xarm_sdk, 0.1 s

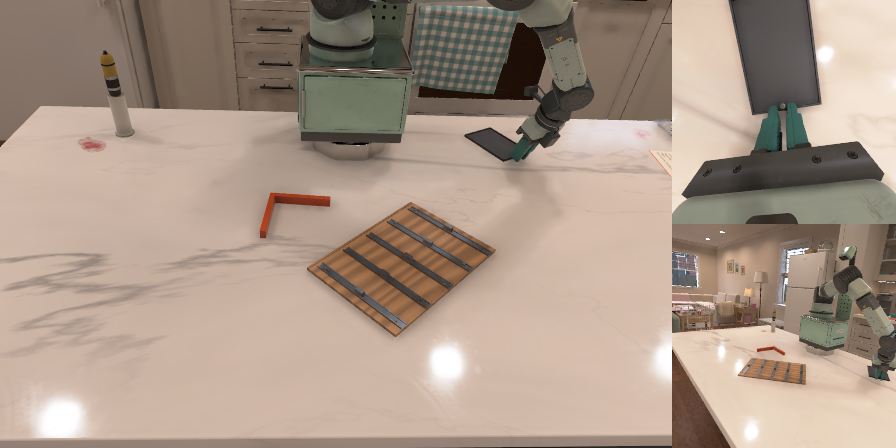R 71 434 17, -33 -16 -93, -48 87 2, 13. Camera 1155 -93 649, -78 5 -62, 3 100 4
arm.set_servo_cartesian([71.0, 433.9, 17.3, 178.6, -21.5, -150.5])
arm.set_gripper_position(114)

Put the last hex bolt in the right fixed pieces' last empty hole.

arm.set_servo_cartesian([69.3, 433.7, 18.5, 178.8, -18.3, -146.5])
